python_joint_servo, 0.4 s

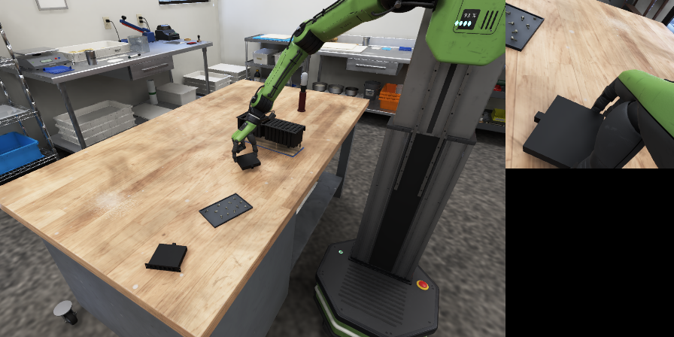R joints -47 55 61 14 87, 151 -598 37, 7 15 -99, 83 -56 -3, 50, tips 16 1 125, 15 88 125, 7 45 63, -10 43 56. Torso joints 836. Base. Camera 974 -69 606, -72 -43 -54, -51 86 0
arm.servo_j([-0.813, 0.960, 1.064, 0.242, 1.525])
arm.gripper.move(0.050)
arm.move_thumb(0.016, 0.001, 0.125)
arm.move_index(0.015, 0.088, 0.125)
arm.move_middle(0.007, 0.045, 0.063)
arm.move_ring(-0.010, 0.043, 0.056)
torso.move(0.836)
base.move(0.000, 0.000, 0.000)

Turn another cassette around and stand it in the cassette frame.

arm.servo_j([-0.812, 1.032, 1.275, 0.100, 1.383])
arm.gripper.move(0.035)
arm.move_thumb(0.017, 0.031, 0.123)
arm.move_index(0.017, 0.058, 0.121)
arm.move_ring(-0.010, 0.042, 0.057)
